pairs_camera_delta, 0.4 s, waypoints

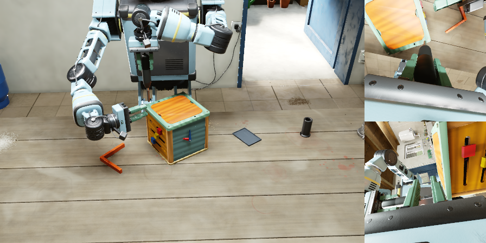R -153 -43 1481, 84 -33 43, 3 82 58, 24. L -147 -220 1500, 2 83 56, -100 3 0, 34. Base. Camera 1049, -2 -82 -57

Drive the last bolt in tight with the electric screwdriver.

R: position x=+0 y=+0 z=+0 | L: position x=+96 y=-44 z=+43 rotation rx=+0.0 ry=-0.1 rz=+0.1 grip=-10 | base forward=+0 left=+0 turn_left=+0.0
